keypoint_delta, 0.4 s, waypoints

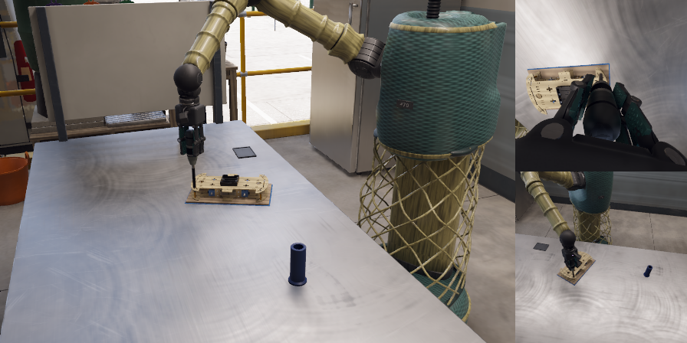R -218 561 1507, -1 100 0, -90 -1 43, 35. Base. Camera 750, 0 39 92, 100 1 0

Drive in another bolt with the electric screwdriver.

R500505502490500503508500495 B500500500
